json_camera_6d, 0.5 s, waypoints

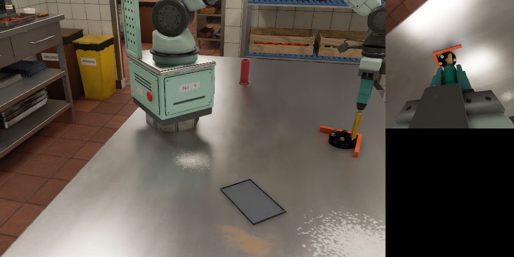R 507 -94 1014, 1 89 45, -54 39 -74, 33. Camera 1318, 0 -89 -46
{"arm": {"position": [0.507, -0.094, 1.014], "rotation": [0.839, 0.239, -0.489, -0.545, 0.385, -0.745], "gripper": 0.033}}

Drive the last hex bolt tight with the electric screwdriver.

{"arm": {"position": [0.506, -0.091, 1.018], "rotation": [0.838, 0.238, -0.491, -0.545, 0.384, -0.746], "gripper": 0.000}}
